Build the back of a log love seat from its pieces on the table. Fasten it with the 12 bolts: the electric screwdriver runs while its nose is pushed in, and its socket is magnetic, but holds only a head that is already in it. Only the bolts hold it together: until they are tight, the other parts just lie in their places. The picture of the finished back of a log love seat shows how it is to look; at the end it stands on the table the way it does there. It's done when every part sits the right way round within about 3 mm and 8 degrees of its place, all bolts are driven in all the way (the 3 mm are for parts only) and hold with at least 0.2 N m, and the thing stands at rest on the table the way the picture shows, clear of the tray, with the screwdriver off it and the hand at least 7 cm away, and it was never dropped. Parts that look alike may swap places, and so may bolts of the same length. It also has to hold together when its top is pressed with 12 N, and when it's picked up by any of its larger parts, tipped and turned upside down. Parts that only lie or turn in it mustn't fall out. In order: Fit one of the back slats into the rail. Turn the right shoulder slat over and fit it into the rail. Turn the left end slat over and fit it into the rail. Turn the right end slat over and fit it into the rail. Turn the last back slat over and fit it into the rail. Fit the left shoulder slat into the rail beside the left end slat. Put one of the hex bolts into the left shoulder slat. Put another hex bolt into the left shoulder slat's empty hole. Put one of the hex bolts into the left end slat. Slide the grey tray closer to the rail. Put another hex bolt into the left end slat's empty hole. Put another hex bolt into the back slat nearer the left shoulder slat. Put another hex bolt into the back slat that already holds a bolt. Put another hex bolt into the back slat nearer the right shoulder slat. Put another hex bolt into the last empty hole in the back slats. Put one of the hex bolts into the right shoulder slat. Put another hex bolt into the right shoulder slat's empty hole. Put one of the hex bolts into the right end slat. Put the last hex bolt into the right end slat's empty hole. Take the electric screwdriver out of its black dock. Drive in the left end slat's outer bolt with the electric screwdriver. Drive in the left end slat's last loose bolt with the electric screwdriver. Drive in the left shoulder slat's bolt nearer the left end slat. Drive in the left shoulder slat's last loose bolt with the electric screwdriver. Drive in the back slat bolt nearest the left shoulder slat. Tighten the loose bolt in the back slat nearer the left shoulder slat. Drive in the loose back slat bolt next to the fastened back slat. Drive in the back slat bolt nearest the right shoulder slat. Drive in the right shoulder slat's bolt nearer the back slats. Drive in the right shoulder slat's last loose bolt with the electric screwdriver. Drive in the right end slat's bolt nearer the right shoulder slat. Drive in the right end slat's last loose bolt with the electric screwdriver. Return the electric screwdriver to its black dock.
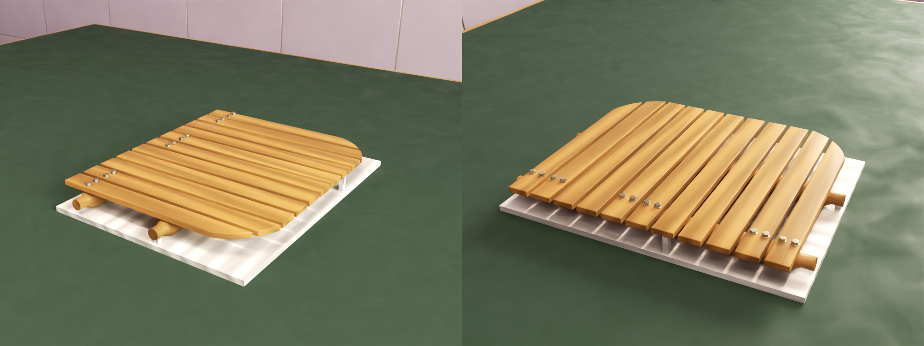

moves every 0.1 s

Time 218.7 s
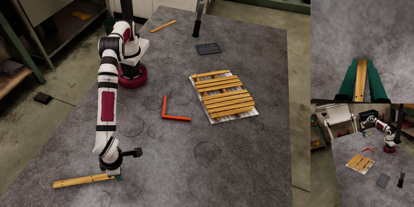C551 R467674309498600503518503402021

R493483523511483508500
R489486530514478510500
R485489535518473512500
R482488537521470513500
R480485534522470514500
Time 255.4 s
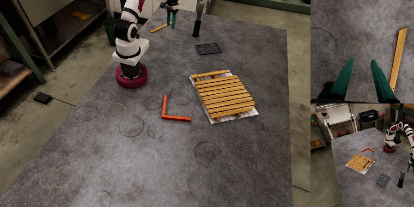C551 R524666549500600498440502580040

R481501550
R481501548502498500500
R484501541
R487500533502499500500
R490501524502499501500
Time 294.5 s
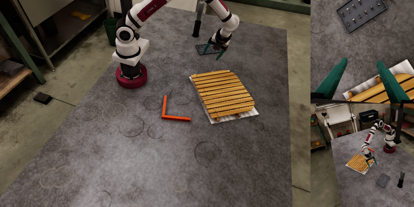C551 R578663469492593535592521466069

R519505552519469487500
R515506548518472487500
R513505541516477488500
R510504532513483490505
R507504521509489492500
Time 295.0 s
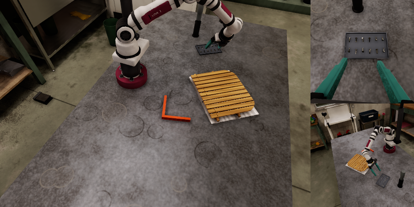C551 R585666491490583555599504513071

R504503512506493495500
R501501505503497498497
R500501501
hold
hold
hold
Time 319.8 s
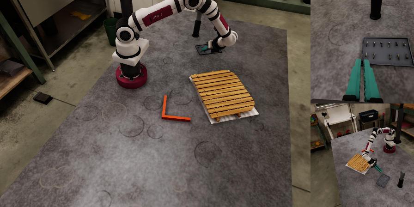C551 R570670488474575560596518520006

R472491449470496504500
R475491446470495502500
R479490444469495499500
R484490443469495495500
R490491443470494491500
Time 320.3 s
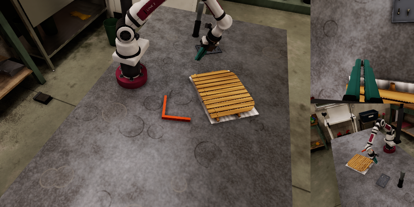C551 R558665459473596511596526513006

R495493443471493487500
R500495448473492484500
R503500459478491483500
R504506470484492485500
R504509481489494489500
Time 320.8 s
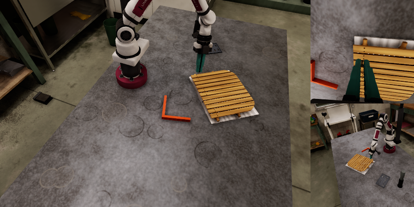C551 R557664436499596471598507518006

R503511490494496493500
R502510496
R501507499499499499500
hold
hold
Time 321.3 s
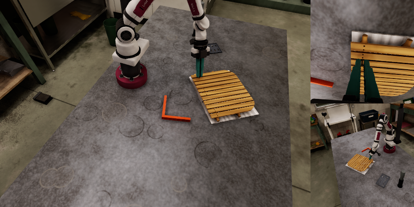C551 R558669432509593463597500523006

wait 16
R500501500
R500503500
R501505500
R501505499
R501503499
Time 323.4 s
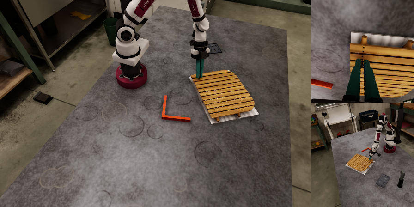C551 R558670432509593463597500523006

R500502500
R500502501
R500502501
hold
R500502500
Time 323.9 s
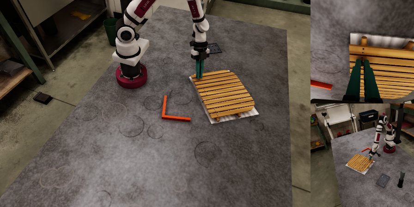C551 R558671432509593463597500523006

hold
hold
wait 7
R500501500
hold
R500501500
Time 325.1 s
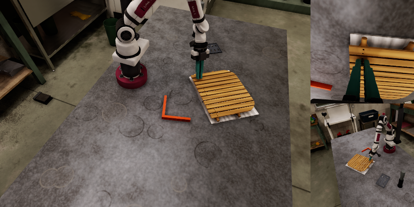C551 R558672432509593463597500523006

hold
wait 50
R500500500500500500508
hold
hold
hold
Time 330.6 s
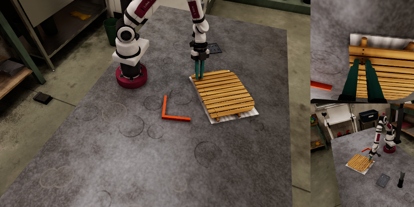C551 R558672432509593463597500523014

R500499500
R500497500
R500493502500501500500
R501490505502503502500
R504488510504504505500
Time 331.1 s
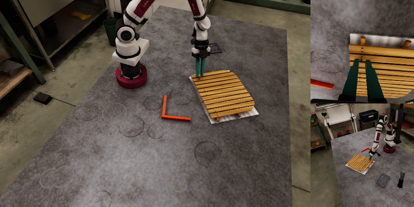C551 R559669434506594465598501520014

R507488518507506508500
R509491528511509510500
R511496538515510511500
R512501546519509512504
R514504551522507511500
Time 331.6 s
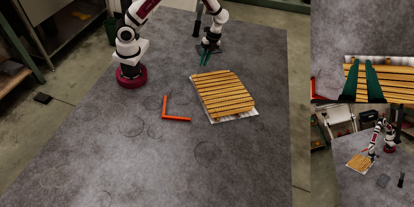C551 R565666453483598491598518507014

R515506552523506508500
R516508553523505506500
R518508553524503504500
R520506553525502502500
R521504553526502500500
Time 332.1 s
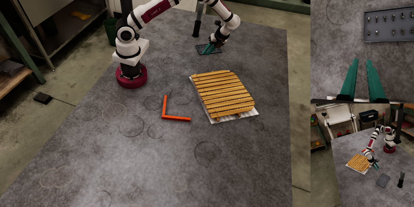C551 R574669482474591533597523511018

R522504552527502499500
R524504550528502497503
R526503548529502495500
R525502543527502493500
R523504535524502493495
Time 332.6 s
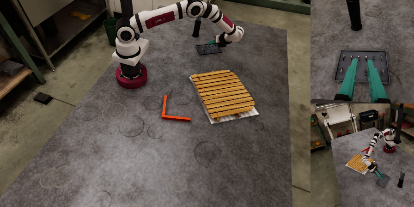C551 R587670507481567572598509518021

R519507527520502494500
R513509519515502495500
R508510512510501497500
R504510505
R501508501501501499500
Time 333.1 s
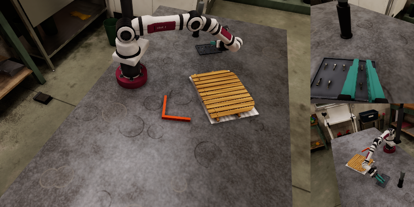C551 R592674514485552584598501518016

hold
hold
R500501500
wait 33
R500500500500500500496
R500502500500499500500
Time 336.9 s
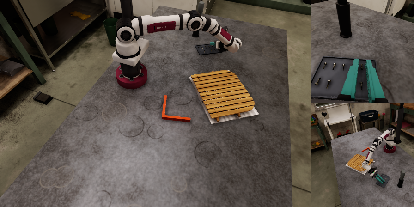C551 R592675514485553584599500517016

R500505500500498500500
R500507500500498500500
R500509500500498500500
R501508500
R501506500
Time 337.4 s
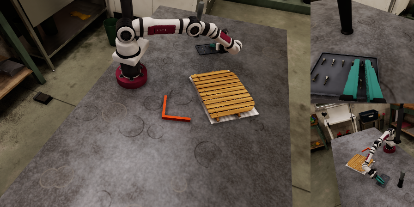C551 R592678514482553583598500521012

R500503500
R500501500500500500500
hold
R500501500500500500497
hold
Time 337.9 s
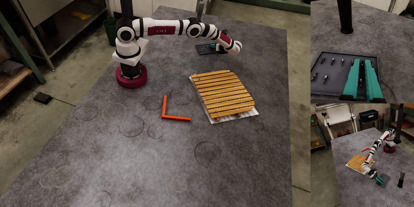C551 R593679514482552583598500521012

hold
R500501500500500500497
hold
hold
hold
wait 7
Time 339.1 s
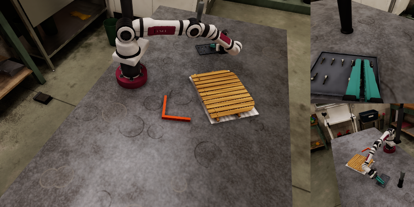C551 R593679514482552584598500521006

hold
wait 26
R500500500
R500497500
R499493498498500500500
R498489496496500501500
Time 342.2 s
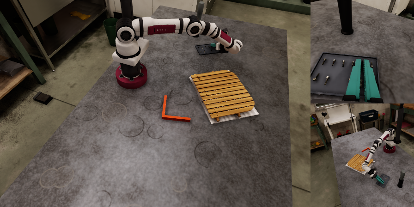C551 R592677514482554583598501521006

R494487491493500502500
R490487482487500504500
R485488472481499505500
R478492462475499506500
R474494454471499506500
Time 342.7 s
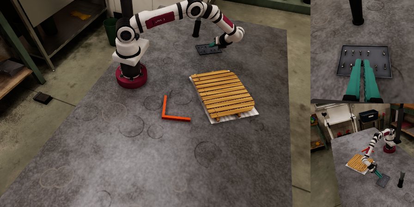C551 R584672500478575562597515517006

R474493451470499504500
R475492449471499502500
R477491448472498501500
R479490447473497500500
R481489444473497497500
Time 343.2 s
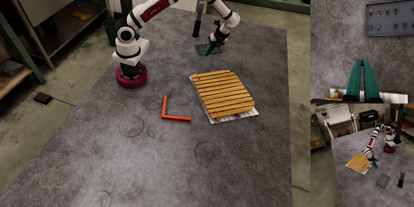C551 R572667472477596518597522509006

R482489443474496495500
R482490445475495493500
R481492447476493491500
R480495450478491489500
R482499457481491488500
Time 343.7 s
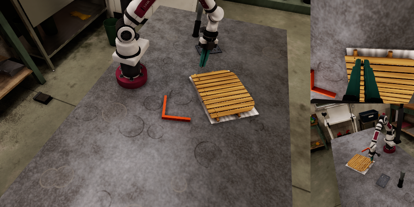C551 R561663444495597476599508513006

R487505467485492490500
R491510478490493493500
R494513488494495495500
R497512494497497497500
R499509498
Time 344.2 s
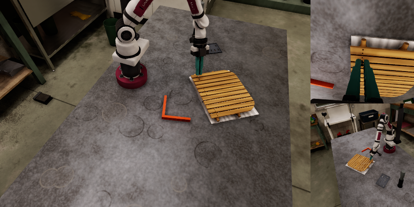C551 R557669435509593464598500522006

R500505499
R500502500
hold
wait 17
R500501500
R501502500
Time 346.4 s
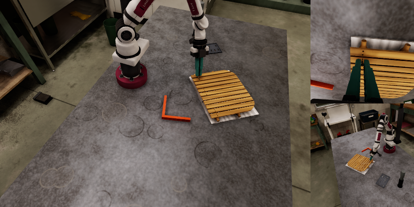C551 R557670435508593464598500522006

R501502500
R500502500
R500502499
R500502499
R500502500
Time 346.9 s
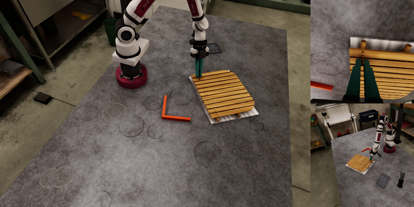C551 R558671435508593464598500522006

R500502500
R500502500
R500502500
hold
hold
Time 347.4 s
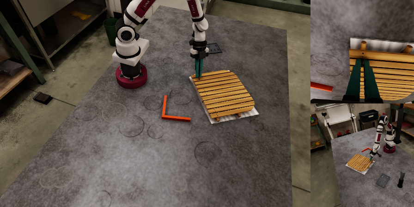C551 R558672435508593464598500522006

hold
hold
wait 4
R500501500
hold
R500501501
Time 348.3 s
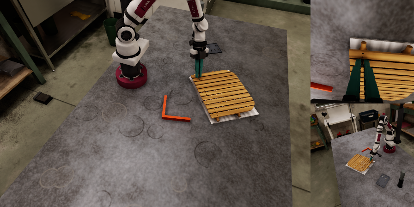C551 R558672435508593464598500522006

hold
hold
R500500500
hold
hold
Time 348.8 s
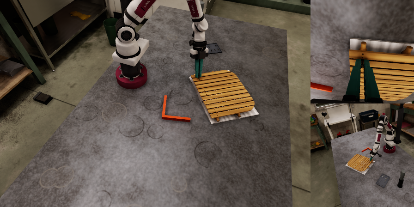C551 R557672435508593464598500522006

hold
hold
hold
hold
hold
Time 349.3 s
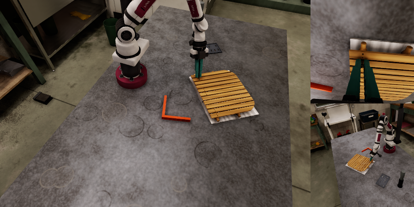C551 R557672435508593464598500522006

hold
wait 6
R500500499
hold
hold
hold
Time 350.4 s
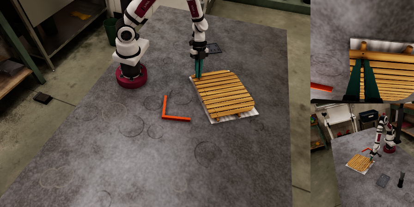C551 R557672435508593464598500522006

hold
hold
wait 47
R500500500500500500508
hold
hold
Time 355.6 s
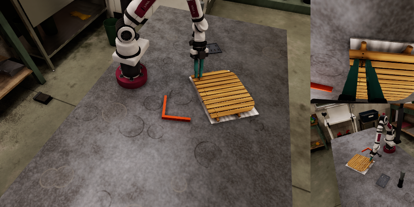C551 R557672435508593464598500522014

R500499500
R500496500
R501492502501501501500
R502489506502503503504
R504488514505505505500
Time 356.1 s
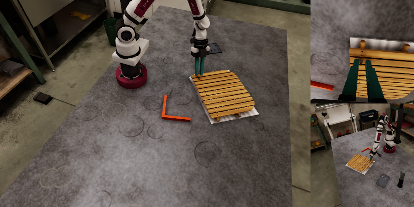C551 R558669436506594465598501520014

R507489523509508507509
R510493533513510509500
R512498543517510511504
R514503550521510510500
R516505552523509509503
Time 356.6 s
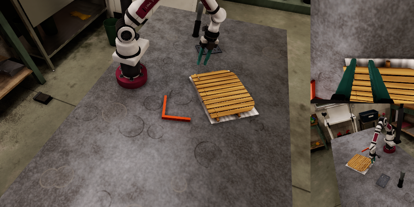C551 R564666456486599491599515505027

R517506553524506507500
R518506553524505504500
R521505552524505502500
R523505550525504500500
R525505549526503498500
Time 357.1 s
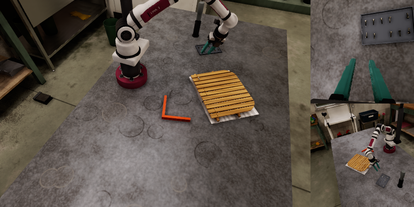C551 R574669484479592533598521504030

R528504549527503496505
R530502547527503495500
R532501544527503493500
R531502539526504492497
R528504532523504493500
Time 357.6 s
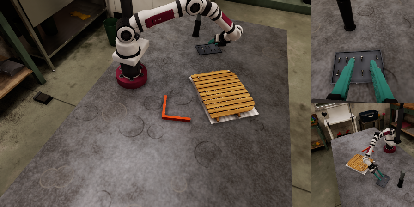C551 R590670508488568573599509508035

R521507523518503494500
R514510516513502495500
R508511510507502496500
R504510504503502498500
R501508500
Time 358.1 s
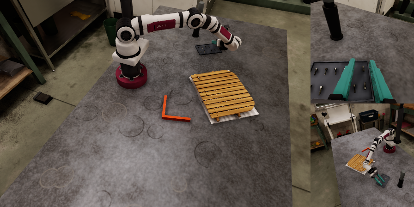C551 R597674516494553585600500507032

hold
R500501500
hold
hold
hold
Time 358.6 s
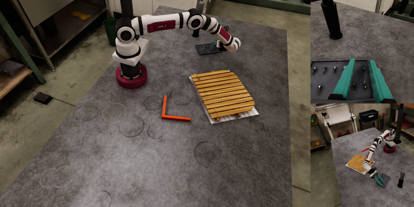C551 R597675516495552585600500506032

hold
hold
hold
hold
hold
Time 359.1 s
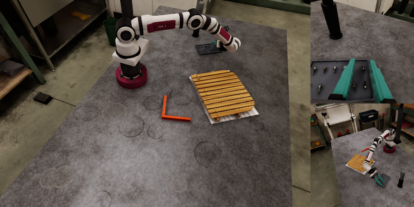C551 R597675516495552585600500506032

hold
hold
hold
hold
hold
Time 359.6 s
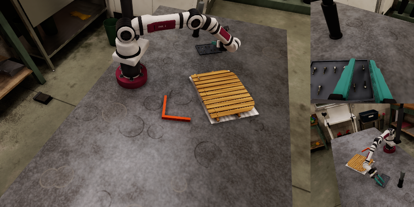C551 R597675516495552585600500506032

hold
hold
hold
hold
hold
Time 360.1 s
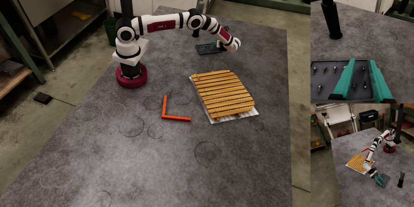C551 R597675516495552585600500506032

hold
hold
hold
hold
hold
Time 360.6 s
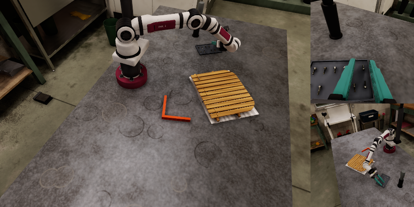C551 R597675516495552585600500506032

hold
hold
hold
hold
hold
